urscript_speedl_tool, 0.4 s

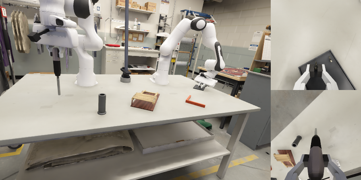R -329 98 640, 0 100 0, -96 0 29, 27. L 664 376 1333, -61 70 -36, -51 0 86, 6. Camera 406, 3 33 94, 100 -10 0

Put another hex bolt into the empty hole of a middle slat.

speedl(in_tool([0.000, 0.000, 0.000, 0.00, 0.00, 0.00]), a=5) # right
rq_move(255) # right
speedl(in_tool([0.142, -0.037, -0.066, 0.01, -0.14, 0.00]), a=5) # left
rq_move(244) # left
